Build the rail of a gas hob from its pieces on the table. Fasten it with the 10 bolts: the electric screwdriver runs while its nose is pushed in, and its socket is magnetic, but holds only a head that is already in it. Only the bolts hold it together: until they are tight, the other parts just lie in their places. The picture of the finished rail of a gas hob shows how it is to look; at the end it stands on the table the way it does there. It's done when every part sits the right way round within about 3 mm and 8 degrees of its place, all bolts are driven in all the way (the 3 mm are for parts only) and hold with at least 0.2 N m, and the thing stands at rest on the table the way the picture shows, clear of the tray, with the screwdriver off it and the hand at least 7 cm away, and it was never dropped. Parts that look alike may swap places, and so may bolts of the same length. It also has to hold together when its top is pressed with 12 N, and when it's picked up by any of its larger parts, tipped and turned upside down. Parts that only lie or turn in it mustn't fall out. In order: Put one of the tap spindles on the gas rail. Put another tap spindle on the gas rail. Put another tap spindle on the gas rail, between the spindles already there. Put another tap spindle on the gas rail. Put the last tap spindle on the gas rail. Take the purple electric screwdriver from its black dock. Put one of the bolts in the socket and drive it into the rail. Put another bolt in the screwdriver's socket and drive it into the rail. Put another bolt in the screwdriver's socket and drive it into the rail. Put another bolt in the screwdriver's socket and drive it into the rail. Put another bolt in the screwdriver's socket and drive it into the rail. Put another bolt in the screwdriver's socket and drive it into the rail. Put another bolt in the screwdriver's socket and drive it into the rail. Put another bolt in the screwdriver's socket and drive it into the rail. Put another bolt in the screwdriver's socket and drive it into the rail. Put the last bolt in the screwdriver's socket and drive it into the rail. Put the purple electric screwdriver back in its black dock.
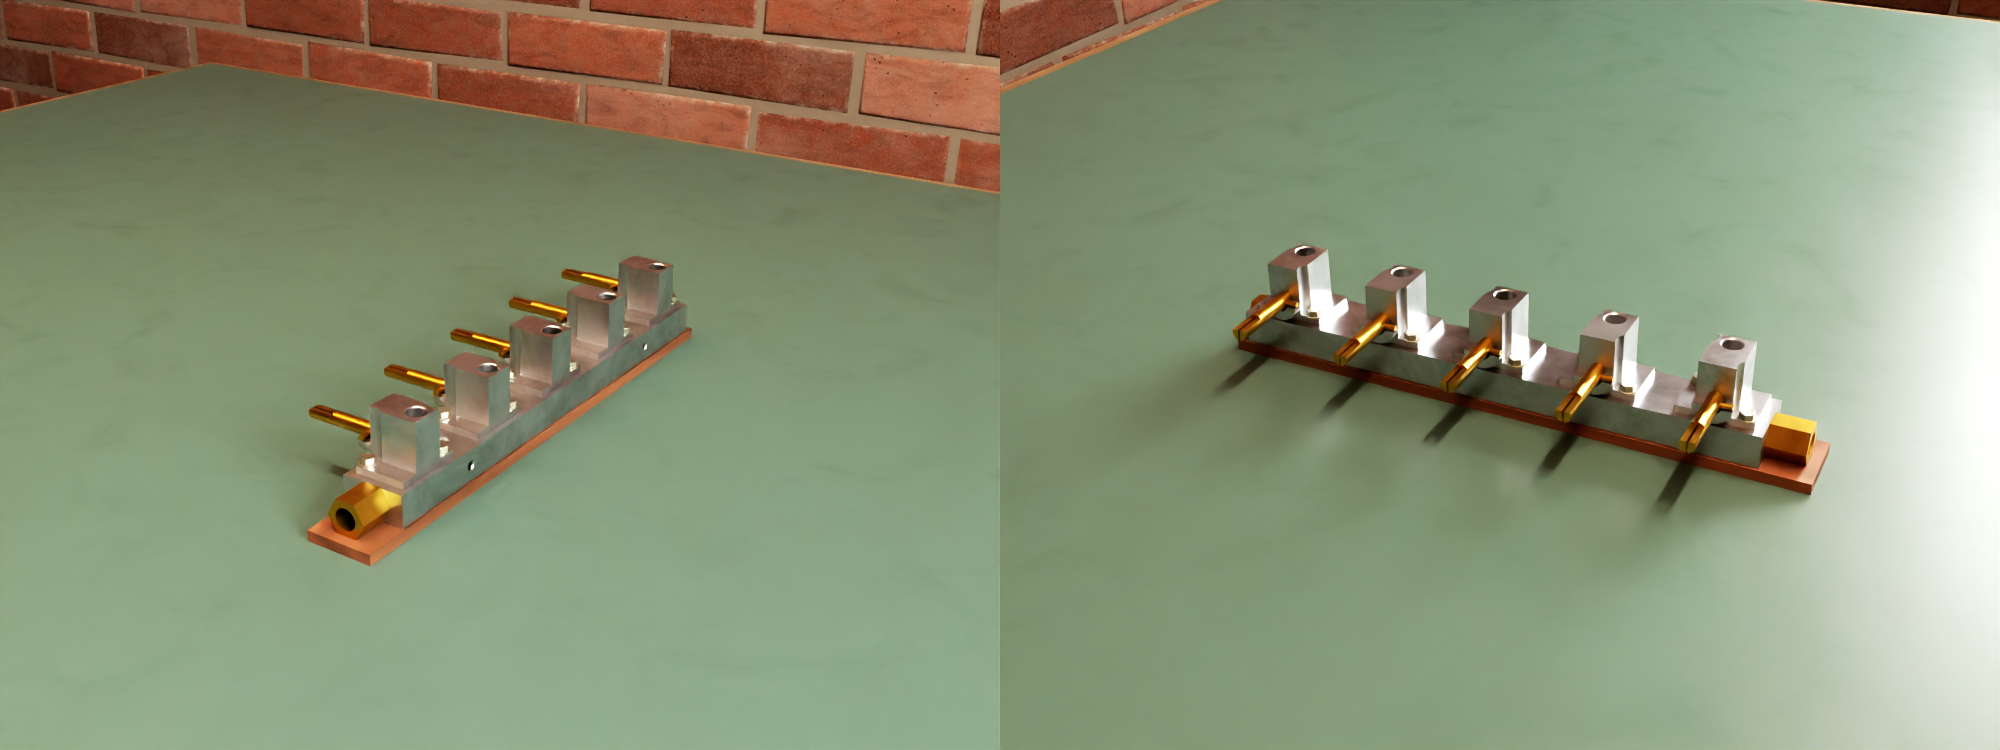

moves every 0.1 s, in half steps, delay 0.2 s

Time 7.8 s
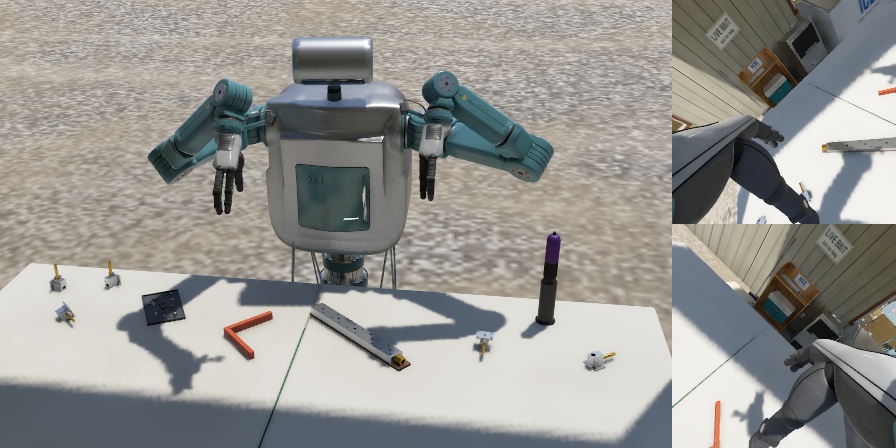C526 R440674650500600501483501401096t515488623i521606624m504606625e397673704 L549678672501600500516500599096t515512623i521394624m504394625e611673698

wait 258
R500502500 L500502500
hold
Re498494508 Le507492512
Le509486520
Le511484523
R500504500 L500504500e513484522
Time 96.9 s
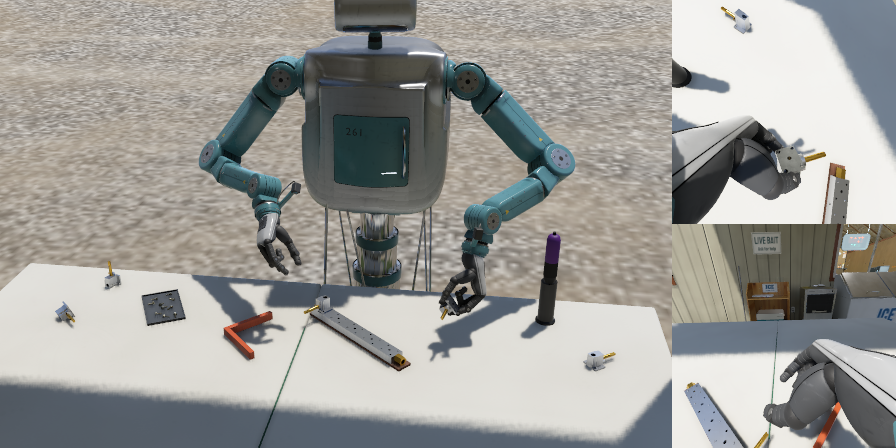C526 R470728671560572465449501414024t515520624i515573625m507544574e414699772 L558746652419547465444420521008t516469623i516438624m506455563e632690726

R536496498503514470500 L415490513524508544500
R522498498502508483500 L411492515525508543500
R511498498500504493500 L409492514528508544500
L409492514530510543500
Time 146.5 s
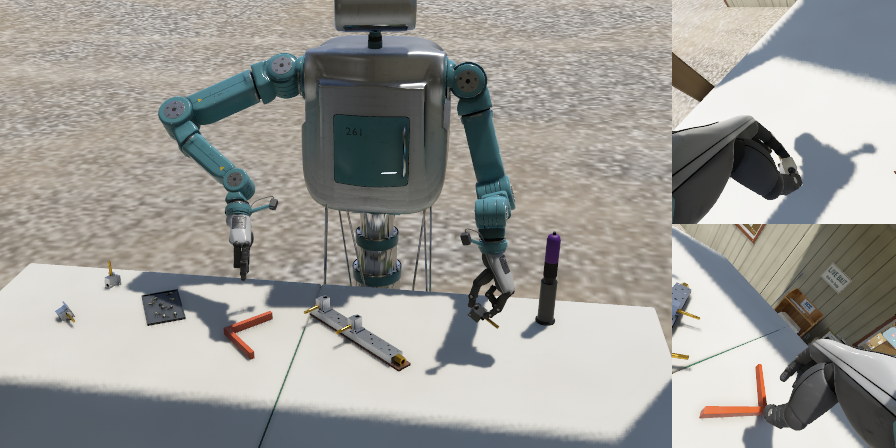C526 R440734674500598480501480402025t515519624i515574626m507544574e392664758 L575744645451587509429455554013t516472624i516433625m507455563e598708724

L408500521500554528500
R498500501 L409502519498552529500
L415502517496550528500
L413502518489550529500
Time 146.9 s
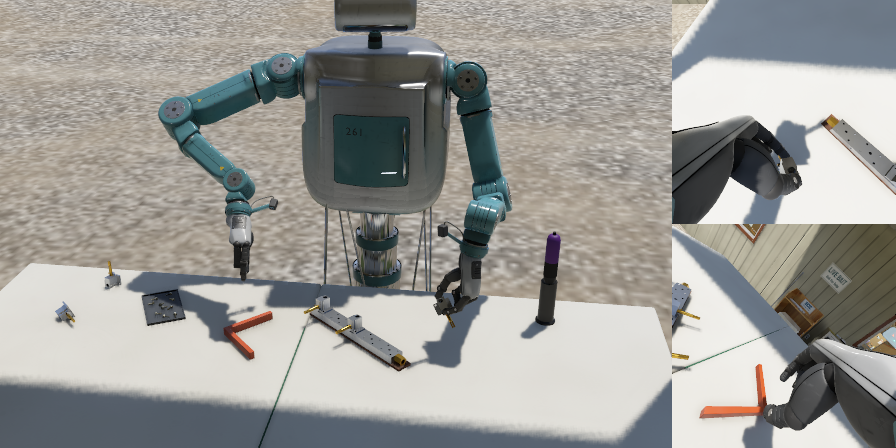C526 R440734674500598480501480402025t515519624i515574626m507544574e392664758 L553743651444574537472442576013t516472624i516433625m507455563e593708721

L408504521487550533500e487496489
L405502523485548534500e489494485
L408500521483546533500e490492483
L411500522481544534500e487492482
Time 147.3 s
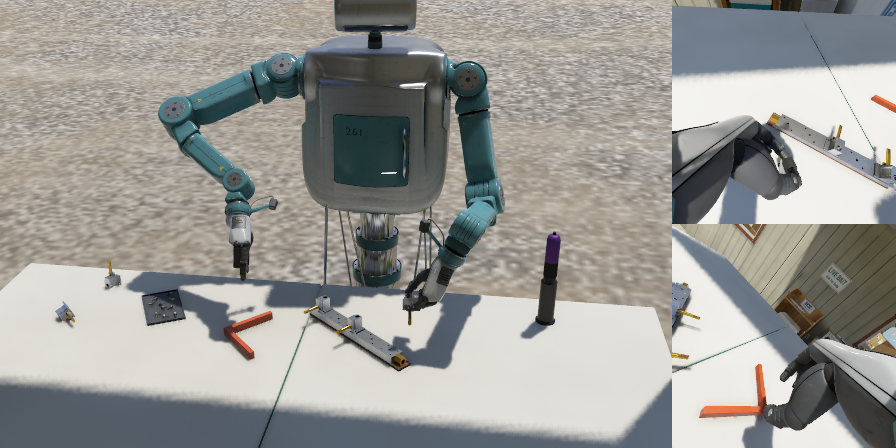C526 R440734675500598480501480402025t515519624i515574626m507544574e392664758 L536743655445566551511445583013t516472624i516433625m507455563e590708719

L415504525479540535500e489490481
L416510524475538536500e483490480
L417514521473536537500
L423520520476532535500
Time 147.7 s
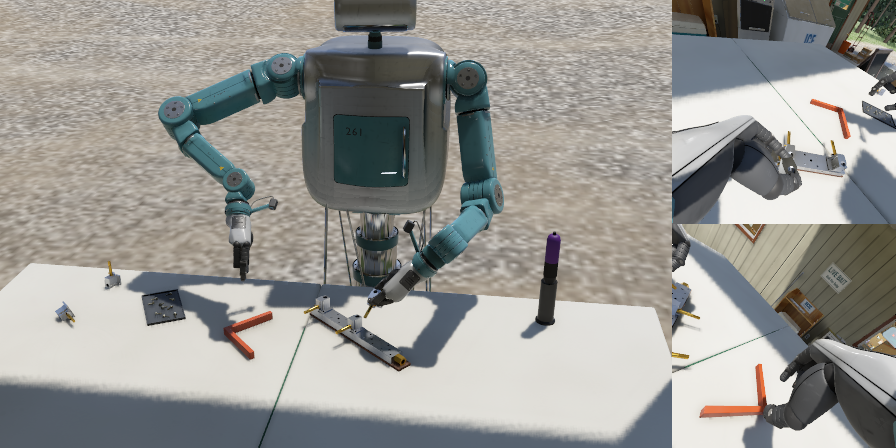C526 R440734675500598480501480402025t515519624i515574626m507544574e392664758 L516743661448560560550464579013t515472624i516433625m507455563e588706715

R500500500 L433524516480526528500
L456530512485516518500
L478534506492506510500
L493530504
